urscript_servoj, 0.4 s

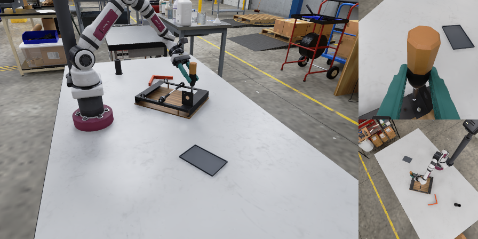R joints -19 39 101 -87 79 -67, 447 -61 175, 22 -80 -56, -96 -26 0, 30. Camera 53 -998 575, 29 81 -52, 94 -33 1
servoj([-0.3277, 0.6773, 1.7653, -1.5145, 1.3722, -1.1609])
rq_move(158)

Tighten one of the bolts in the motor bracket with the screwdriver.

servoj([-0.3271, 0.6893, 1.7639, -1.5154, 1.3655, -1.1495])
rq_move(255)
